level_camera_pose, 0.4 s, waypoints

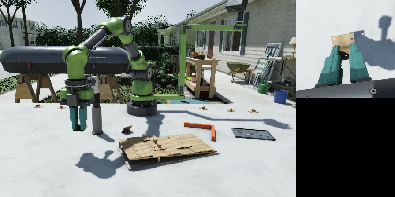R -223 260 679, 0 100 0, 100 0 -9, 17. Camera 359, 0 24 97, 100 -1 0
R444565420500600500600500491017

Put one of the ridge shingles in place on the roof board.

R463563416500600500584500445014
